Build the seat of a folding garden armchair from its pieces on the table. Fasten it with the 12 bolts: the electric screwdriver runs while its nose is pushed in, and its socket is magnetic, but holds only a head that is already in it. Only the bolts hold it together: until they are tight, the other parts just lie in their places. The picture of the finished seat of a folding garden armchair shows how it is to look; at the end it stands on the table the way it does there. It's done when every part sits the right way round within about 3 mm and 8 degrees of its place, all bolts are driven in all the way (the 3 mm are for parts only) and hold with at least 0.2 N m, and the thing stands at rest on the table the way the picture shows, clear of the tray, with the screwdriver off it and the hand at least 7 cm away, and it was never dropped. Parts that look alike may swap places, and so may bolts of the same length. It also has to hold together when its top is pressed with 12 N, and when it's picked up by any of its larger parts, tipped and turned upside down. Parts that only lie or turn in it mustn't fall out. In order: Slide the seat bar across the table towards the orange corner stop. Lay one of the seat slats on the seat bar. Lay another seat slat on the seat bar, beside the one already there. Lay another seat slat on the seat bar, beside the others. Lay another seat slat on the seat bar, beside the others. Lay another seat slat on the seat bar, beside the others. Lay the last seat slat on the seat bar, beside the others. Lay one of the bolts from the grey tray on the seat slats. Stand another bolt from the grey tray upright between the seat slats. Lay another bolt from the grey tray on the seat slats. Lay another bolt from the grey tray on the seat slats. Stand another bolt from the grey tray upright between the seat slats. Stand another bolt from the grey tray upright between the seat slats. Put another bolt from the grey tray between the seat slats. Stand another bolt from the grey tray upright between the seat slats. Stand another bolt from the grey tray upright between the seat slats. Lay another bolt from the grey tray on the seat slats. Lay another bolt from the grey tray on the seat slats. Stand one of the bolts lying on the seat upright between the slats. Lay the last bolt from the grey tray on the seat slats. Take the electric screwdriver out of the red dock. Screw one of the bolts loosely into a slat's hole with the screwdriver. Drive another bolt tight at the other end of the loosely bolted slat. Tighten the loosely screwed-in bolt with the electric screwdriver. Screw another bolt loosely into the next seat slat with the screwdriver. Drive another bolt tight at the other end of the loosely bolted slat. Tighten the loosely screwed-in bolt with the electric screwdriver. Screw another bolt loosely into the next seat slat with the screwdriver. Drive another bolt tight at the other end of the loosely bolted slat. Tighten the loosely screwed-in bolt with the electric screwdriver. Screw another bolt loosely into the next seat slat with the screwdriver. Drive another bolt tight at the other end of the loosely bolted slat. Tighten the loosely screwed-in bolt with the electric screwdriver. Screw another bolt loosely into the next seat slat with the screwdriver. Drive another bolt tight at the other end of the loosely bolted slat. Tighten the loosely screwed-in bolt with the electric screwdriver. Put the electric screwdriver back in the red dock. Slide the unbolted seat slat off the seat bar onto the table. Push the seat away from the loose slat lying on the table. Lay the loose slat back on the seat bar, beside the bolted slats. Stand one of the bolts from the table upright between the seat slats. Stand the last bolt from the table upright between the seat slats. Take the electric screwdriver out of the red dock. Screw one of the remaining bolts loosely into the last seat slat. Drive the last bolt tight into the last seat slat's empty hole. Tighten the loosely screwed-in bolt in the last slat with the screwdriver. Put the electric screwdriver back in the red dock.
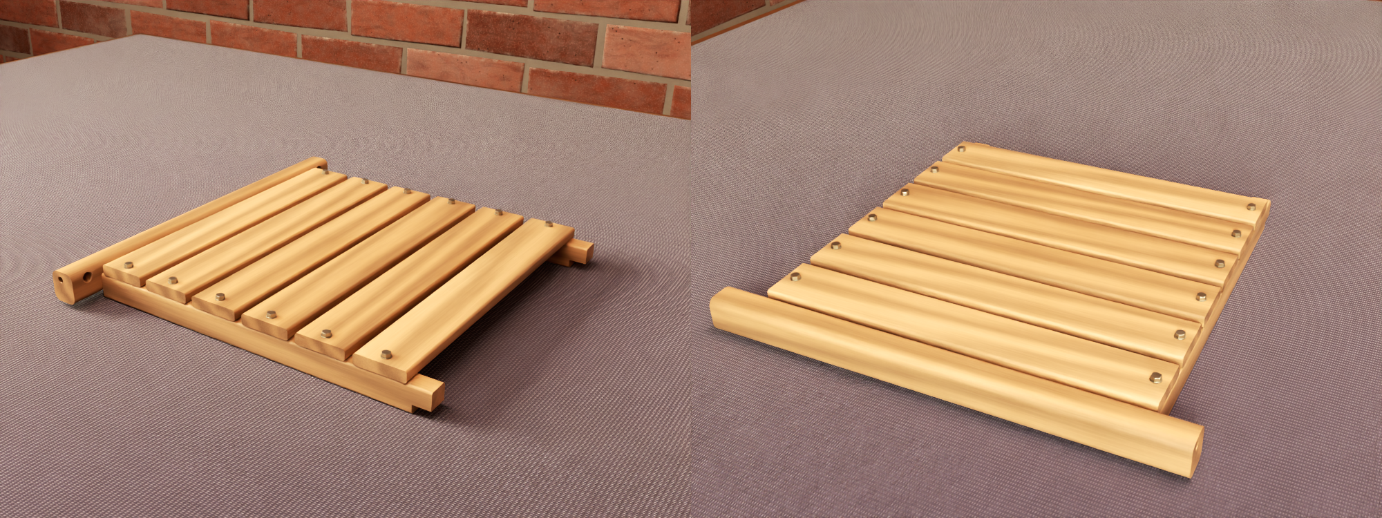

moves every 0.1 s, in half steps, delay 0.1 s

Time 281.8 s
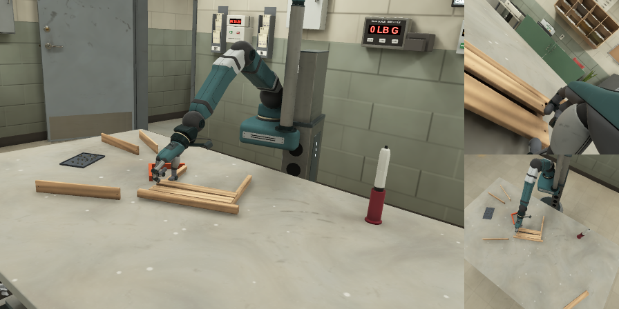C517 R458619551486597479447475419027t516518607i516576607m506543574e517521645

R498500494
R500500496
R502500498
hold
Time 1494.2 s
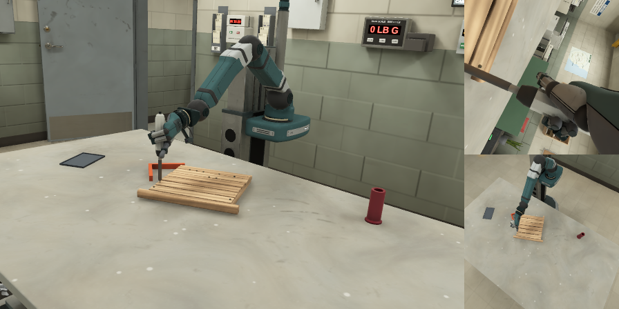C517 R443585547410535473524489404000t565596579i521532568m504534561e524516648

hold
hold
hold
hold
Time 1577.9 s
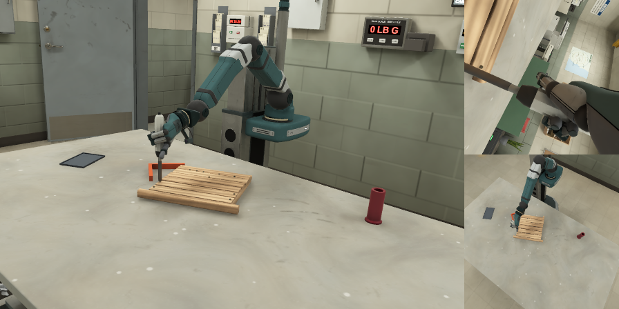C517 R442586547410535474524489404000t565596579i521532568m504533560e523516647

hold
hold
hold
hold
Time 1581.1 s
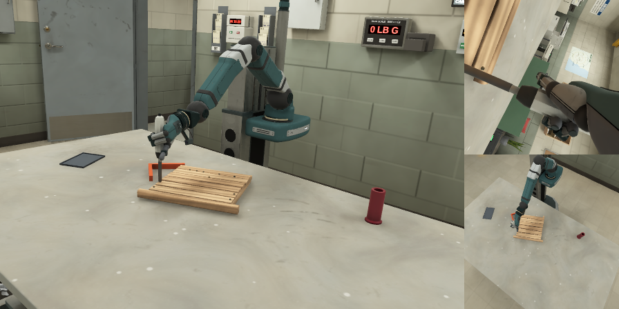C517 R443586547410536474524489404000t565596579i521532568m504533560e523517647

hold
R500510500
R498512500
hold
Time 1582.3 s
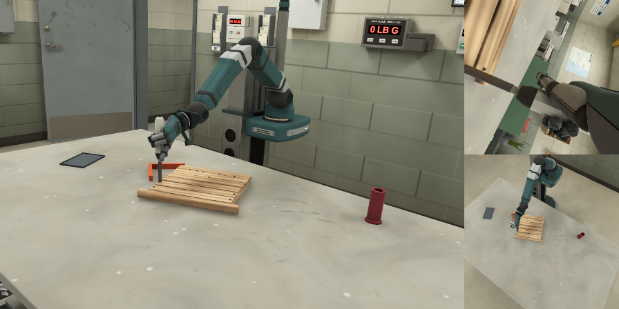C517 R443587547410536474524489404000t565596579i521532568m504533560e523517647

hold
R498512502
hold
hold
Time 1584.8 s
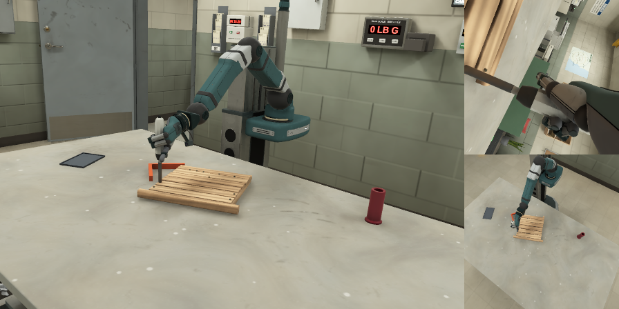C517 R443588547410536474524489404000t565596579i521532568m504534560e523517647

R500514502
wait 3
R498516502
hold
hold
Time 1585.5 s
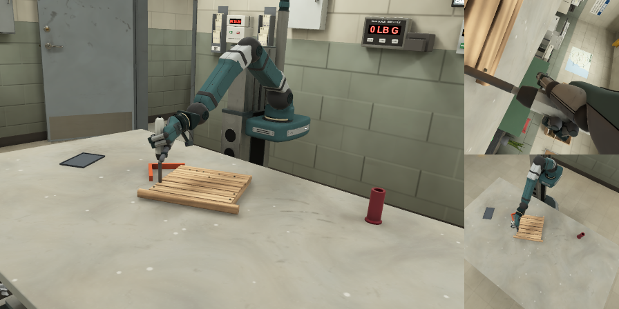C517 R443588547410536474524489404000t565596579i521532568m504534560e523517647

hold
hold
hold
hold
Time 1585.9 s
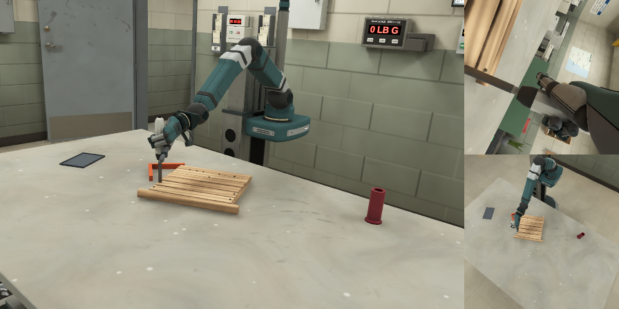C517 R443588547410536474524489404000t565596579i521532568m504534560e523517647

hold
hold
hold
hold
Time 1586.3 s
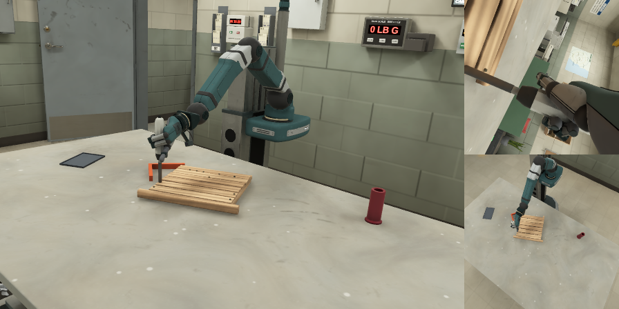C517 R443588547410536474524489404000t565596579i521532568m504534560e523517647

hold
hold
hold
hold
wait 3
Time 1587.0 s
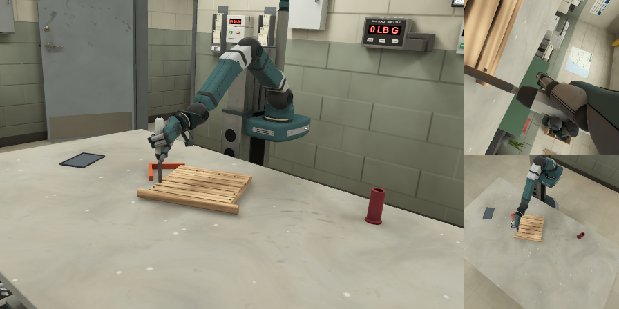C517 R443588547410536474524489404000t565596579i521532568m504534560e523517647

hold
hold
hold
hold
hold
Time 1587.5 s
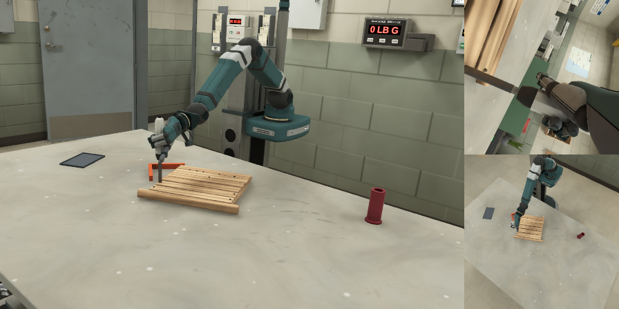C517 R443588547410536474524489404000t565596579i521532568m504534560e523517647

hold
hold
hold
hold
hold
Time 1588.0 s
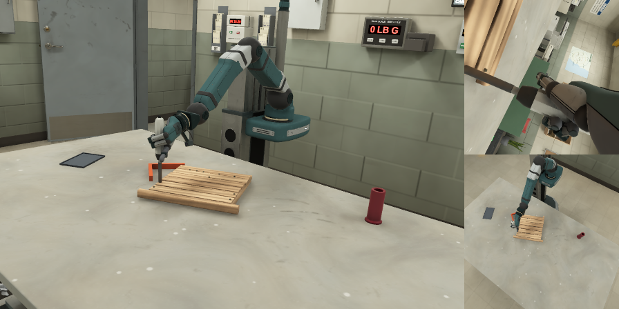C517 R443588547410536474524489404000t565596579i521532568m504534560e523517647

hold
hold
hold
hold
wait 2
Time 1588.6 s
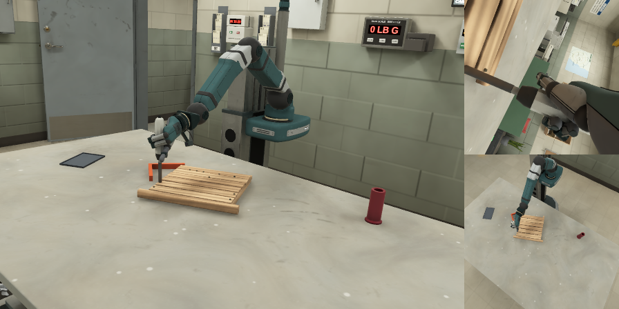C517 R443588547410536474524489404000t565596579i521532568m504534560e523517647

hold
hold
hold
hold
hold
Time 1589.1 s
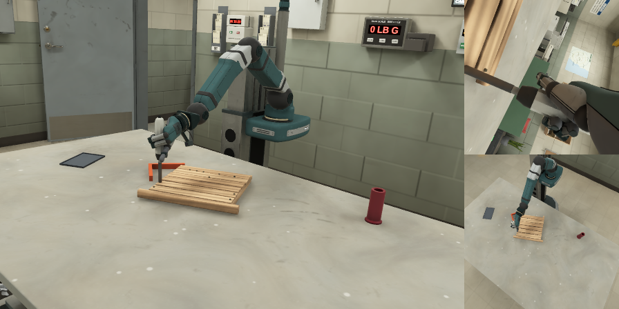C517 R443588547410536474524489404000t565596579i521532568m504534560e523517647

hold
hold
hold
hold
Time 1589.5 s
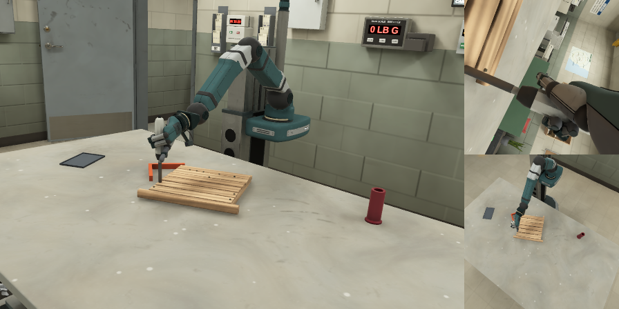C517 R443588547410536474524489404000t565596579i521532568m504534560e523517647

hold
hold
hold
hold
hold
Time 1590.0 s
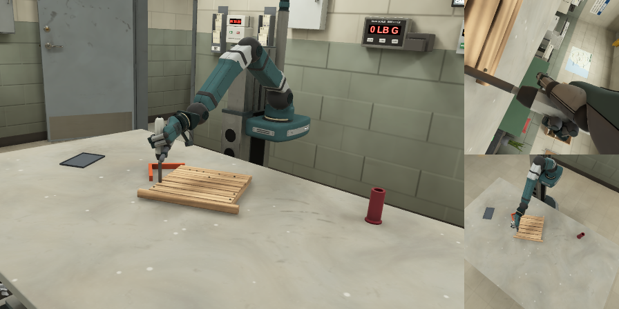C517 R443588547410536474524489404000t565596579i521532568m504534560e523517647

hold
hold
hold
hold
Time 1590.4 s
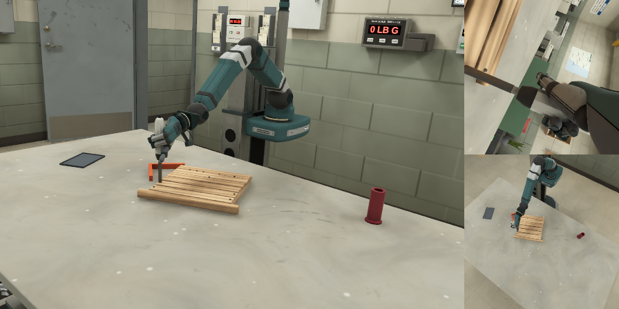C517 R443588547410536474524489404000t565596579i521532568m504534560e523517647

hold
hold
hold
hold
hold
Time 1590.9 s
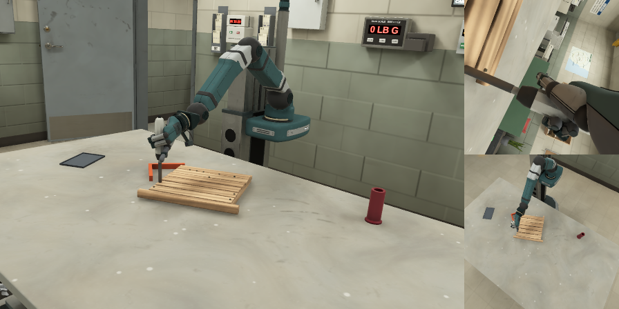C517 R443588547410536474524489404000t565596579i521532568m504534560e523517647

hold
hold
hold
hold
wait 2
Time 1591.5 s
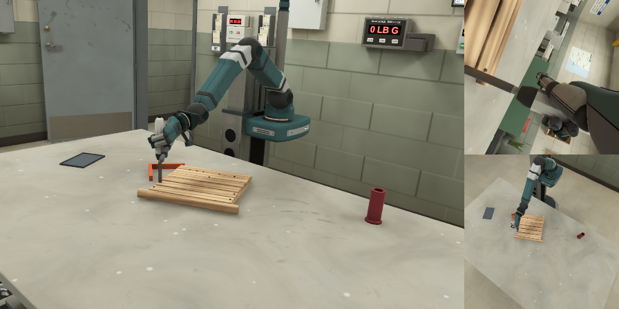C517 R443588547410536474524489404000t565596579i521532568m504534560e523517647

hold
hold
hold
hold
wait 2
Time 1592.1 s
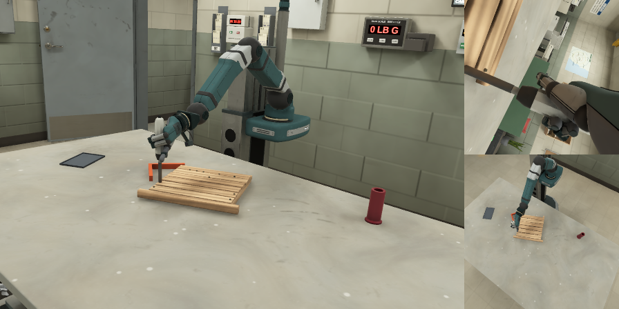C517 R443588547410536474524489404000t565596579i521532568m504534560e523517647

hold
hold
hold
hold
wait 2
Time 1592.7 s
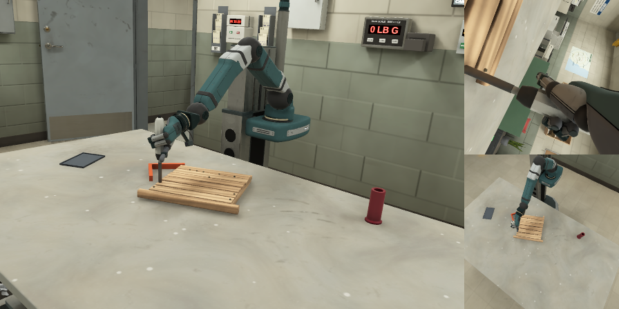C517 R443588547410536474524489404000t565596579i521532568m504534560e523517647

hold
hold
hold
hold
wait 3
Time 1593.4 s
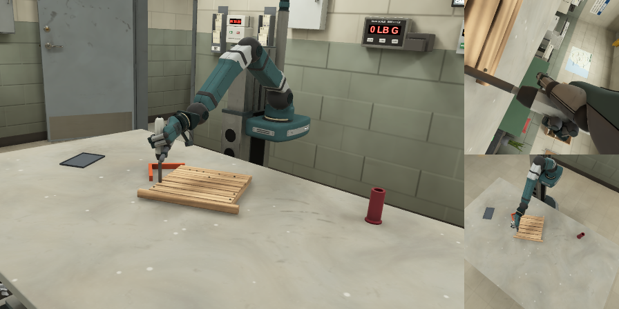C517 R443588547410536474524489404000t565596579i521532568m504534560e523517647

hold
hold
hold
hold
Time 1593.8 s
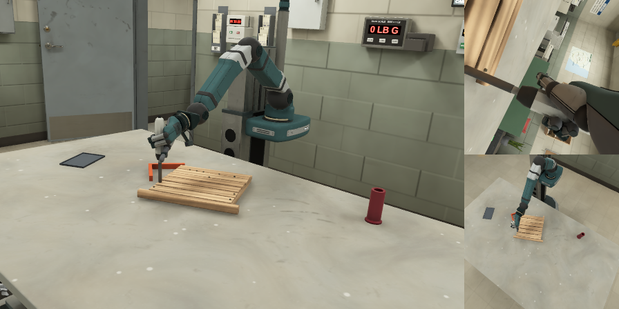C517 R443588547410536474524489404000t565596579i521532568m504534560e523517647

hold
hold
hold
hold
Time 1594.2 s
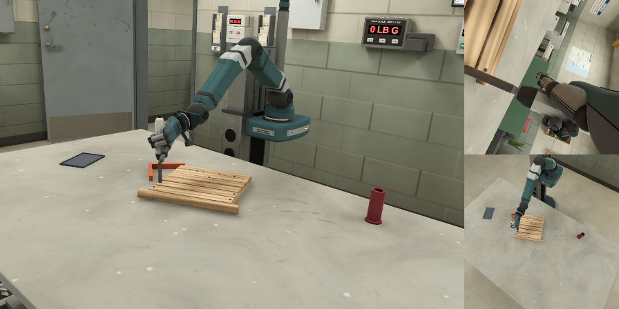C517 R443588547410536474524489404000t565596579i521532568m504534560e523517647

hold
hold
R502512498502498504500
R508502492508496508500
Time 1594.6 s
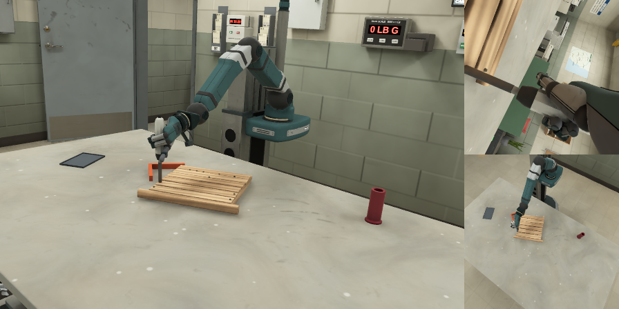C517 R443588547410536474524489404000t565596579i521532568m504534560e523517647

R514496484514492512500
R520500474522488518500
R524506468526486520500
R526508466530484520500
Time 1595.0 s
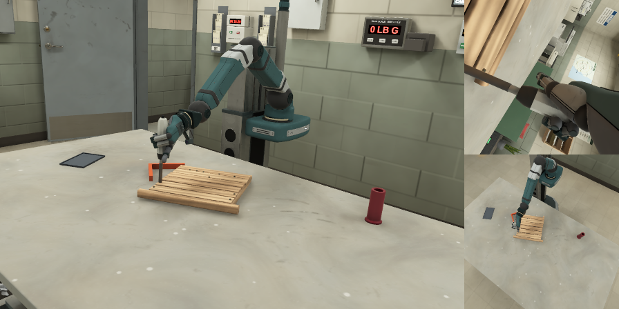C517 R446586543409530472531503405000t565596579i521532568m504533560e525518645

R526510466530484518500
R524514468530484516500
R526518468532482516500
R526520468534482514500
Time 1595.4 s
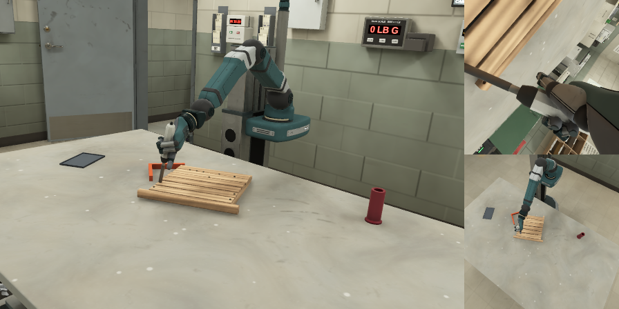C517 R451588536409526467539526412000t565596579i521532568m504533559e527520642

R524514472530484512500
R516500480520488508500
R510486494506496502500
R504470514488506496500
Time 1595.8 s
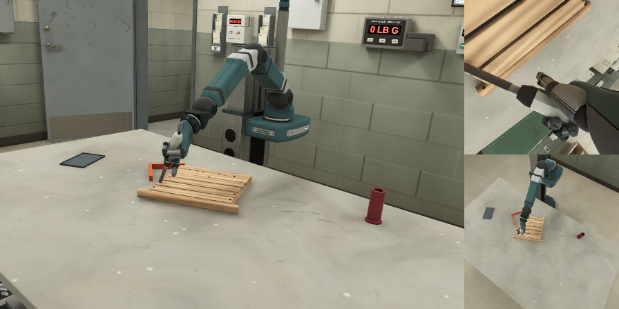C517 R454589531411525463545543422000t565596579i521532568m504533560e527522640

R504464530476512490500
R508466542472514486500
R520474548472512484500
R542480554474510484500
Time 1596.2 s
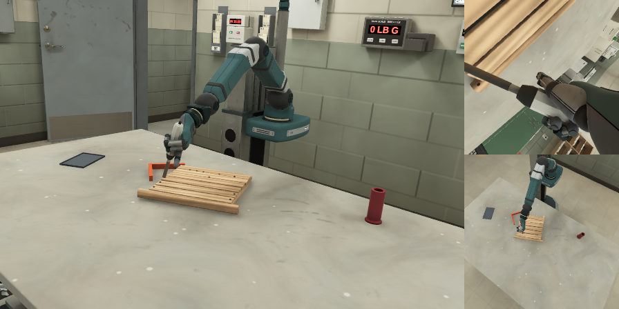C517 R455583536410525465542530414000t565596579i522532568m504533560e529516644

R558486560476506484500
R566490566478504484500
R566492568478504482500
R566494568478504482500
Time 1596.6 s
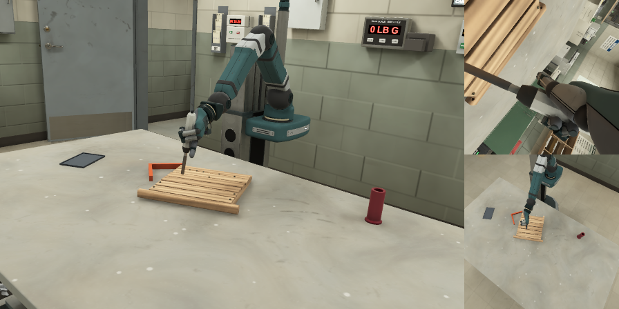C517 R468580550411530464539507408000t565596579i522532568m504533560e536502655

R562498562480502484500
R550506550484502486500
R532512532490500490500
R514512514496500494500
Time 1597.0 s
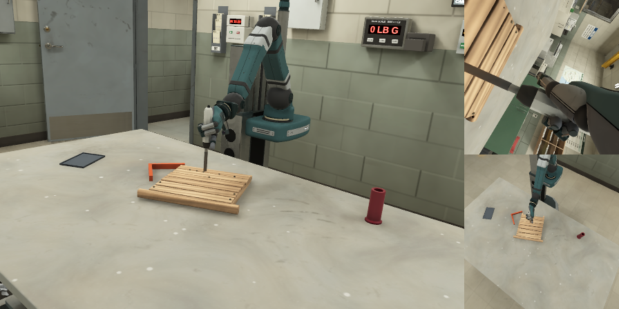C517 R480581561414534461537490408000t565596579i522532568m504533560e541497660

R502510504
R498506502
R498504502
R500504502
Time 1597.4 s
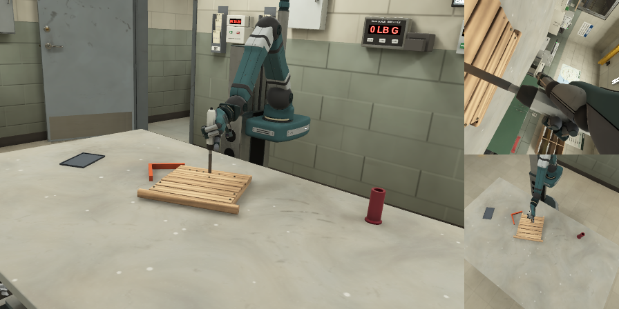C517 R481583562415535461537488408000t565596579i522532568m504533560e540497660

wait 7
R500500500
hold
hold
hold
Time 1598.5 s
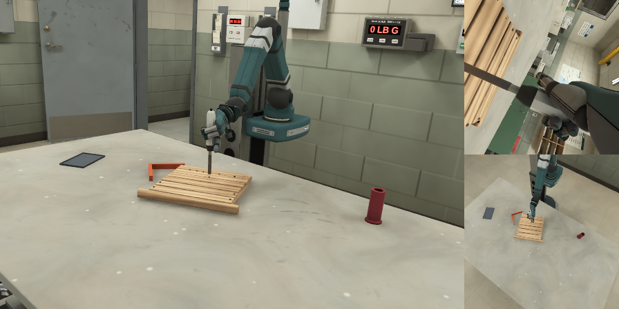C517 R481584562415535461537489408000t565596579i522532568m504533560e540498660

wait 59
R500500504500500500500
R498502504
R500504504
R500504502500500498500
R502504502
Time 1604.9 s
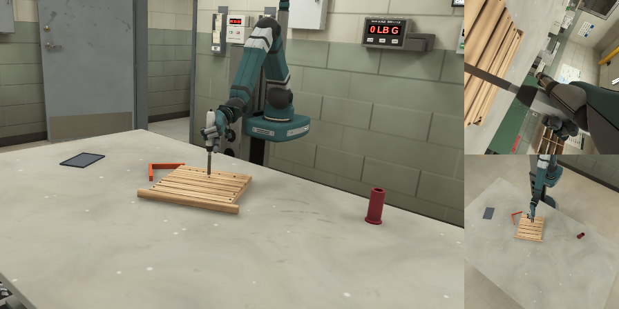C517 R481584563414534462537489408000t565596579i522532568m504533560e540498659

hold
R500504500
hold
R500502500
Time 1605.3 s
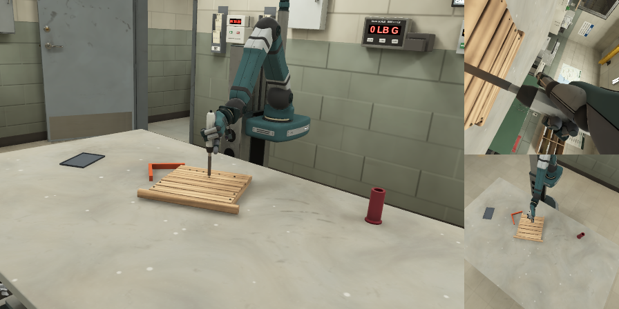C517 R481585563414535462537488408000t565596579i522532568m504533560e540498659

R502502502
hold
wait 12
R502500498
R502498498
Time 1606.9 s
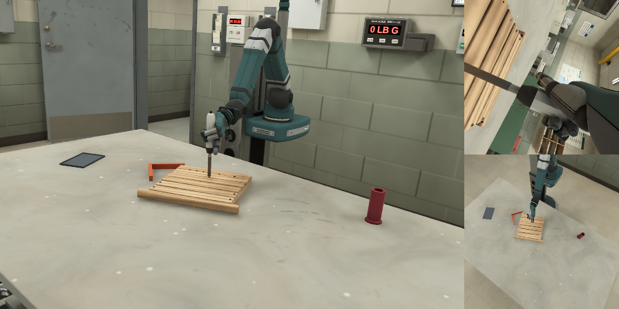C517 R481586563414535462537488408000t565596579i522532568m504533560e540498659

R502498498
hold
hold
hold
hold
hold
hold
R500498502
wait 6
R500500500
R500504500
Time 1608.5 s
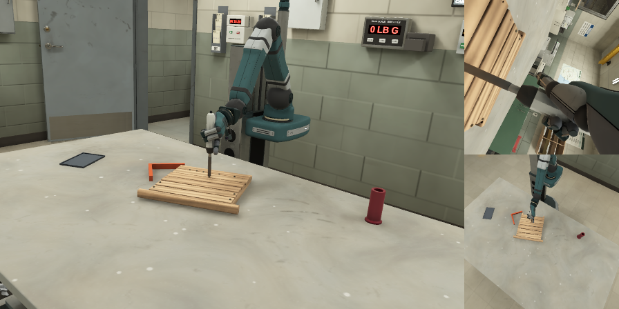C517 R481586563414535462537488408000t565596579i522532568m504533560e540498659

hold
hold
hold
hold
hold
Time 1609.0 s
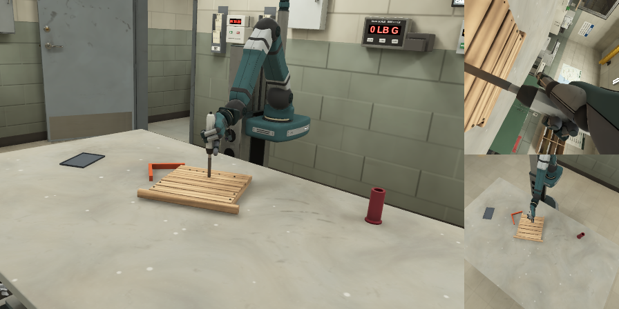C517 R481586563414535462537488408000t565596579i522532568m504533560e539499658

hold
R500500500
R500502500
R500504500
R498510500
R496512500
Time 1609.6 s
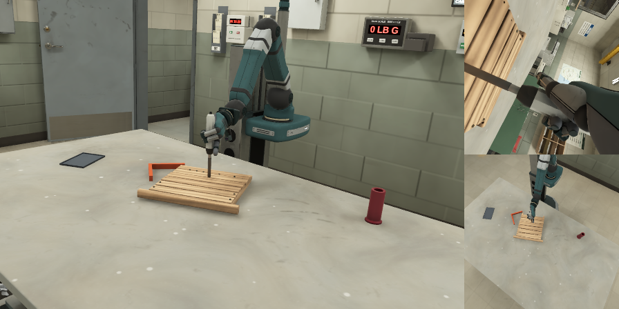C517 R481587563415535462536488408000t565596579i521532568m504534560e539499658

R498506500
R502498500
hold
hold
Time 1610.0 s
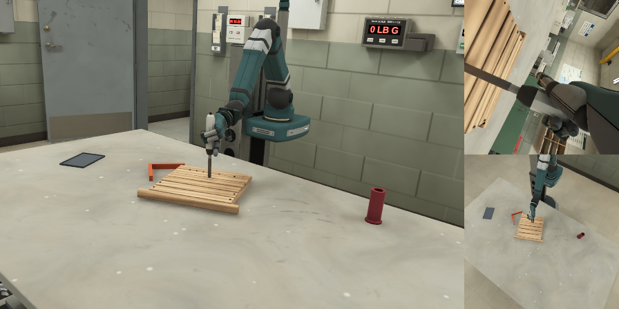C517 R481587563415536462537488408000t565596579i521532568m504533560e539499658

hold
hold
hold
hold
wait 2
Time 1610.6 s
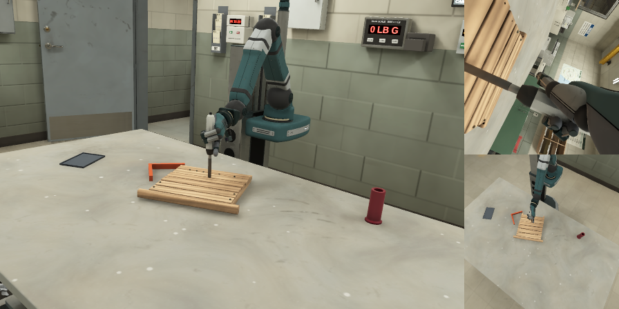C517 R481587563415535462537488408000t565596579i521532568m504533560e539499658

hold
hold
hold
hold
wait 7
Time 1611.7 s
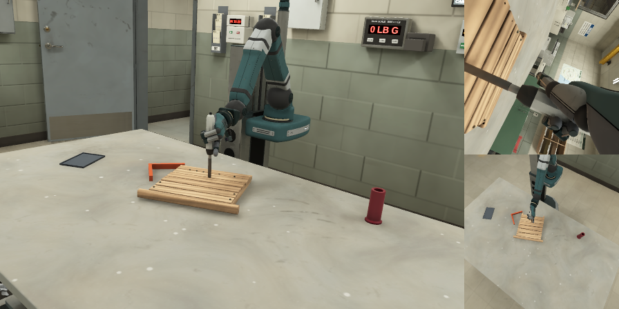C517 R481587563415535462537488408000t565596579i521532568m504533560e539499658

hold
hold
hold
hold
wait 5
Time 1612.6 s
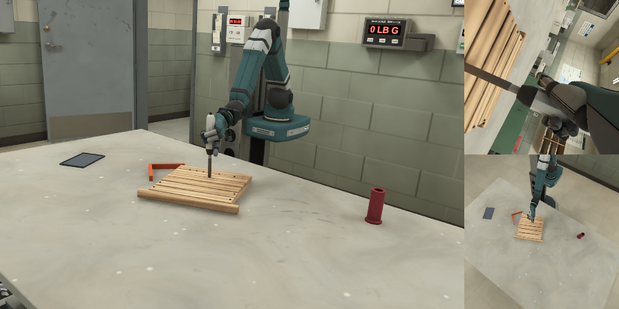C517 R481587563415535462537488408000t565596579i521532568m504533560e539499658

hold
hold
hold
hold
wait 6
